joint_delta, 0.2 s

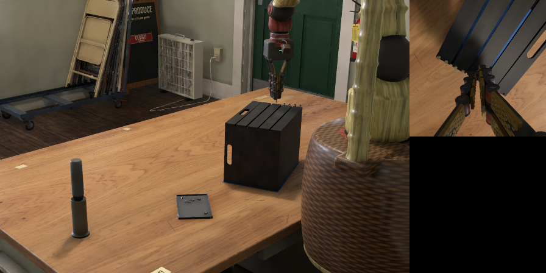R joints 25 17 35 86 1 42 6, 552 -244 243, -1 1 -100, 54 84 1, 4. Torso joints 311. Base. Camera -643 1264 778, 67 -66 -34, -70 -72 1

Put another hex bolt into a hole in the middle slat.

R509517495481490499492496 B500500500
